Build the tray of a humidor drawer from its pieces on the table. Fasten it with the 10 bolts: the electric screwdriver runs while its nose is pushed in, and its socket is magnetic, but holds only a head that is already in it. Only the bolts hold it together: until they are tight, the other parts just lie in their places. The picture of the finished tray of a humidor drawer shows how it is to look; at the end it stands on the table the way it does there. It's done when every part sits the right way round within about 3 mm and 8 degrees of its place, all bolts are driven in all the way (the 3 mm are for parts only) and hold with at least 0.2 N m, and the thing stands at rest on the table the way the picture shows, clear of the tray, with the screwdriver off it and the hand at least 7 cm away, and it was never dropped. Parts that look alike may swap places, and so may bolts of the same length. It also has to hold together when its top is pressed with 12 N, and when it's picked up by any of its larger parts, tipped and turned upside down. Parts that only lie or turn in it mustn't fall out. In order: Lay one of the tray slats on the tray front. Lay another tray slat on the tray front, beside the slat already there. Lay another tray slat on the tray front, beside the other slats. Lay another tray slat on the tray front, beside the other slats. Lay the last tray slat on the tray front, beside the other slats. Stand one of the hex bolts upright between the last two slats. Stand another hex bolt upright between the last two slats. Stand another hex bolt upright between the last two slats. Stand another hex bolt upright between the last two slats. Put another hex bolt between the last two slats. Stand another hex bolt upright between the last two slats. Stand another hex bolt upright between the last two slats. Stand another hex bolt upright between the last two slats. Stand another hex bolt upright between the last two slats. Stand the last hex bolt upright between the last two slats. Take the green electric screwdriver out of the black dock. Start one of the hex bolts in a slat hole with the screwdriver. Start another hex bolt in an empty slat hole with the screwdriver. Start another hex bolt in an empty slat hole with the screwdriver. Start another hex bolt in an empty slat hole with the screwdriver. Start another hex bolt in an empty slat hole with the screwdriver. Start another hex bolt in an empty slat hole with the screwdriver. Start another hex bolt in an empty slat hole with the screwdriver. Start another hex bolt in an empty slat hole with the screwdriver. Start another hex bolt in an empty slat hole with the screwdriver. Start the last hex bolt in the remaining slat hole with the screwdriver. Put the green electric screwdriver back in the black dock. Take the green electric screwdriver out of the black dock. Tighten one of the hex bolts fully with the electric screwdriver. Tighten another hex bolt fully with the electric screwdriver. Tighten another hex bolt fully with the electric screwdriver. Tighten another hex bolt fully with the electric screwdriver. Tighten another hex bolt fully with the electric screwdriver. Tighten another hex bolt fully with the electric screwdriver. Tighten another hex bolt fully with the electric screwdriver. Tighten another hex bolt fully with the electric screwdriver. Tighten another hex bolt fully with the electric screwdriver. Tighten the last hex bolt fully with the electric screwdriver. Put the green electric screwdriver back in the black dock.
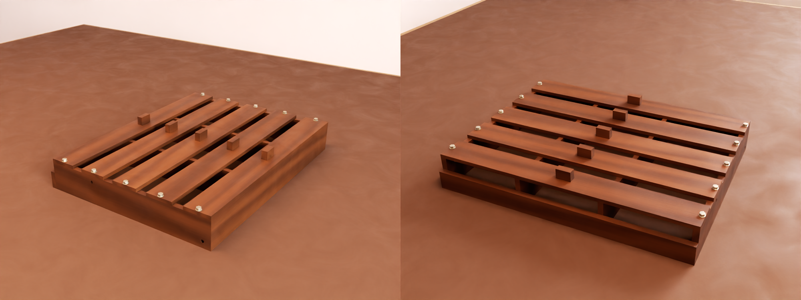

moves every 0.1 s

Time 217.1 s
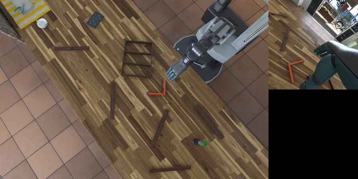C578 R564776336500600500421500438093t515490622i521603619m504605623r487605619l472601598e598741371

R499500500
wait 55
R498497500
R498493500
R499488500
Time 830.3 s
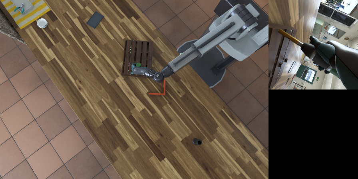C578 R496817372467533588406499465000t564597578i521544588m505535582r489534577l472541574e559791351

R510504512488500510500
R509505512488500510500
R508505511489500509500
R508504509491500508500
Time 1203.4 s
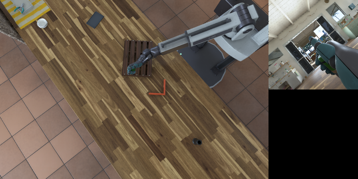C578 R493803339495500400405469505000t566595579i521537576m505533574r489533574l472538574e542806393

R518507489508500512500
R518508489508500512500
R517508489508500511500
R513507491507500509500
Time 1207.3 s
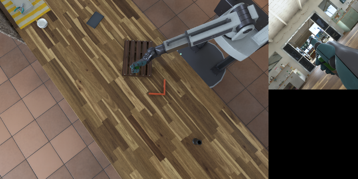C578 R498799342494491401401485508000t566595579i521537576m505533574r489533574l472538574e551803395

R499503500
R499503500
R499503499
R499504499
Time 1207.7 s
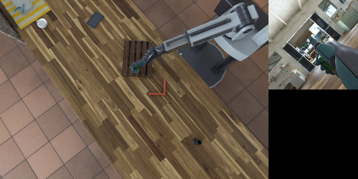C578 R498800342494491401401485508000t566595579i521537576m505533574r489533574l472538574e551804395

R499503499
hold
R498502499
hold
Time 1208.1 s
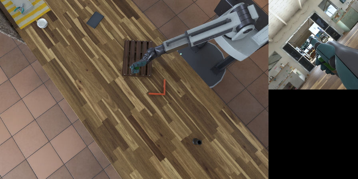C578 R498800342494492401401485507000t566595579i521537576m505533574r489533574l472538574e550804395

R499503499
hold
hold
hold
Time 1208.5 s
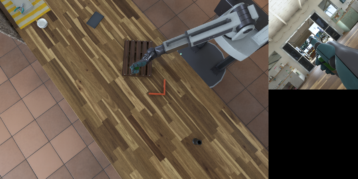C578 R498801342494492401401485507000t566595579i521537576m505533574r489533574l472538574e550804394

R499503500
hold
hold
hold
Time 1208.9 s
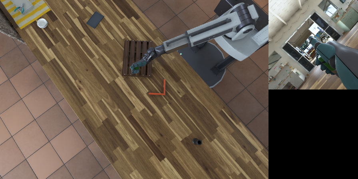C578 R498801342494492401401485507000t566595579i521537576m505533574r489533574l472538574e550804395

hold
R499503500
hold
hold
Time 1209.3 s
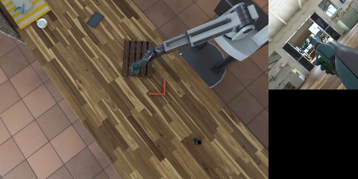C578 R498801342494492401401485507000t566595579i521537576m505533574r489533574l472538574e550804395

hold
R499503500
hold
hold
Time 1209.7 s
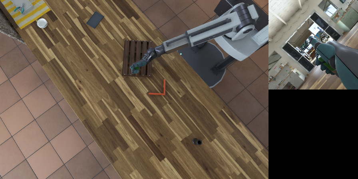C578 R498801342494492401401485507000t566595579i521537576m505533574r489533574l472538574e550804395

R499503499
hold
R499503500
hold
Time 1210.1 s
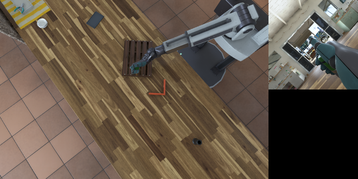C578 R498801342494492401401485507000t566595579i521537576m505533574r489533574l472538574e550804394

R499503500
hold
hold
R499503500
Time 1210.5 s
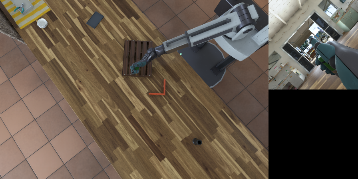C578 R498801342494492401401485507000t566595579i521537576m505533574r489533574l472538574e550804394

hold
hold
R499504500
hold
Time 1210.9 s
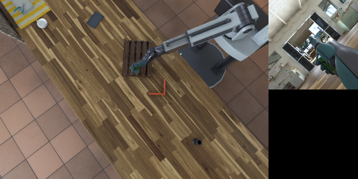C578 R498802342494492401401485507000t566595579i521537576m505533574r489533573l472538574e550804395

R498503500
hold
Ri500499493
hold
hold
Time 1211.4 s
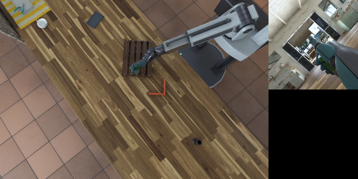C578 R498802342494492401401485507000t566595579i521537576m505533574r489533574l472538574e550804395

R499504500
hold
R499503500
hold
hold
R499504500
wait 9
R499502500
R499500501
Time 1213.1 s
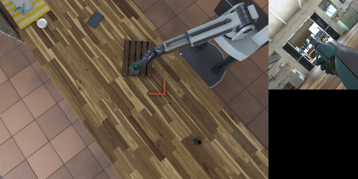C578 R498802342494492401401485507000t566595579i521537576m505533574r489533574l472538574e550804395

R500498501
R500498501500499500500
R503500499501499502500
R506500496503500505500
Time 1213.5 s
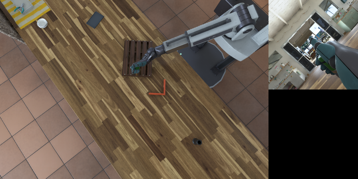C578 R499801342495492400402483507000t566595579i521537576m505533574r489533574l472538574e551804395

R511501493505500508500
R515503491507500510500
R518504489508500512500
R519505488509500513500
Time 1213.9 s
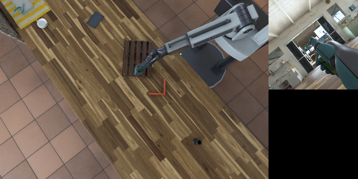C578 R506803338495501400406468505000t566595579i521537576m505533574r489533574l472538574e555805393

R518506488509500512500
R517507488509500512500
R515507490508499511500
R512507493507499509500
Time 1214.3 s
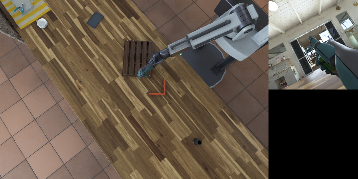C578 R513806333494510401412453500000t566595579i521537576m505533574r489533574l472538574e560807390

R508504496505500506500
R504499497503500503500
R502494499
R501490500500500500500
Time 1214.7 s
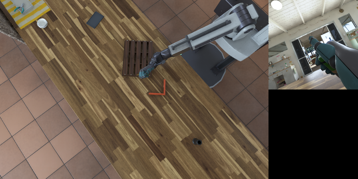C578 R515805332493513401414449499000t566595579i521537576m505533574r489533574l472538574e562807389

R500488503498500496500
R498489506496500493500
R496489509495500490500
R495489511493500487500
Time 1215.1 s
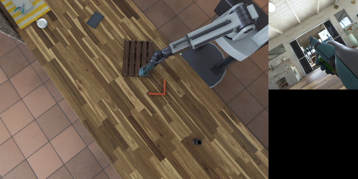C578 R514800335495506400408460502000t566595579i521537576m505533574r489533574l472538574e562803391

R494489512492500486500
R493489513491500486500
R494492512492500486500
R496496509494500488500
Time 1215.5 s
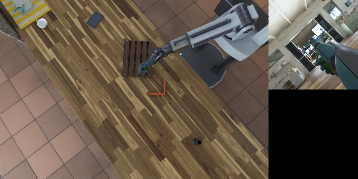C578 R512796340495494400402480506000t566595579i521537576m505533574r489533574l472538574e563800394

R497501506496500493500
R498507503498500497500
R499508501
hold
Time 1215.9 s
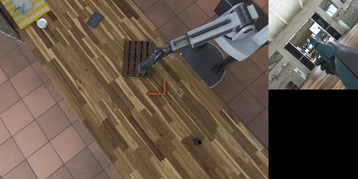C578 R511798341495491401401485507000t566595579i521537576m505533574r489533574l472538574e563801395

hold
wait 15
R500501500
R501503500
R501503500
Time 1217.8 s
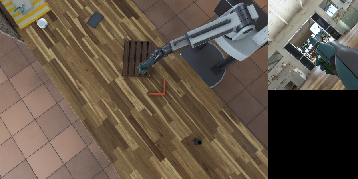C578 R511799341495491401401485507000t566595579i521537576m505533574r489533574l472538574e563802395

R501503499
R500503499
R499504499
hold
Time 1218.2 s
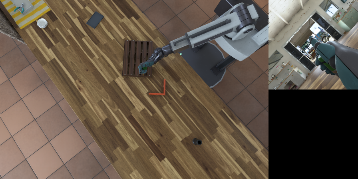C578 R512800341495492400401484506000t566595579i521537576m505533574r489533574l472538574e563803395

R498503499
hold
R498502499
R498503499
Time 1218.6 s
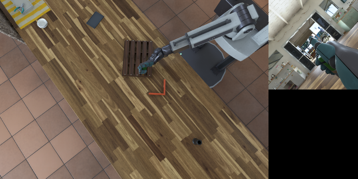C578 R511800341495492400401485506000t566595579i521537576m505533574r489533574l472539574e563803394

hold
hold
R499502500
hold
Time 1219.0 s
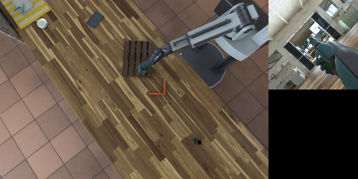C578 R511800341495492400401485507000t566595579i521537576m505533574r489533574l472539574e563803394

R499503500
hold
hold
hold
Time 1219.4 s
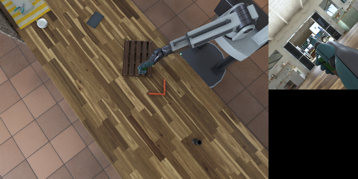C578 R511801341495492400401485506000t566595579i521537576m505533574r489533574l472539574e563803394

R499503499
hold
R499503500
hold
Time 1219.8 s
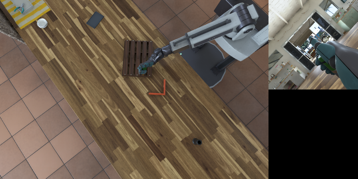C578 R511801341495493400401485506000t566595579i521537576m505533574r489533574l472539574e563803394

hold
R499503500
hold
hold
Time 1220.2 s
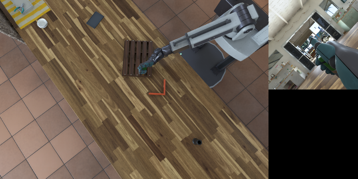C578 R511801341495492400401485506000t566595579i521537576m505533574r489533574l472539574e563803394

R499503499
hold
R499503500
R499503500
